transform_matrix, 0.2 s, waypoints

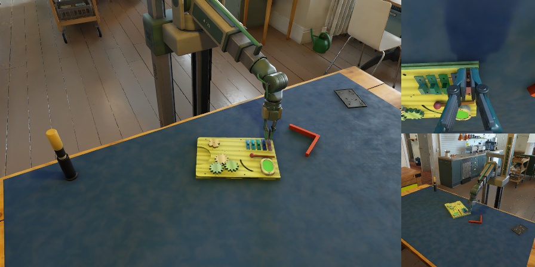R 635 52 36, 19 -10 -98, 48 88 1, 6. Base. Camera 1313 -603 872, -66 33 -67, 45 89 0
matrix: -0.858 0.476 0.194 0.635 0.466 0.880 -0.096 0.052 -0.217 0.008 -0.976 0.036; gripper: 0.006
base: 0.000 0.000 0.000

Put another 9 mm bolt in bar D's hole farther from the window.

matrix: -0.858 0.476 0.194 0.636 0.466 0.880 -0.096 0.052 -0.217 0.008 -0.976 0.034; gripper: 0.009
